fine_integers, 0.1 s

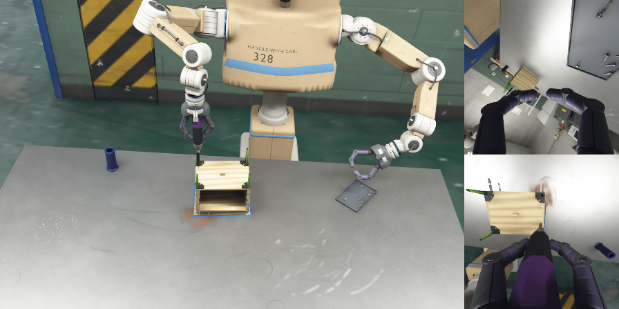R 383 -281 299, 0 1 -100, 7 -100 -1, 26, tips 0 -26 146, 0 17 146. L 311 288 111, 15 -84 -52, 66 47 -58, 13, tips 0 15 130, 0 -15 131. Base. Camera 1726 -138 1416, -75 -1 -66, -4 100 3
38290,-28098,29913,-31260,-1085,-13,2627,0,-2555,14568,0,1732,14592,31064,28828,11052,7664,22632,-11772,1288,0,1496,13001,0,-1452,13052,0,0,0

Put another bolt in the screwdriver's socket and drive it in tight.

38289,-28106,30042,-31264,-1090,21,1155,0,214,13387,0,-2009,12387,31387,31261,10153,11926,21619,-8649,1258,0,1478,13009,0,-1376,13044,1,9,1
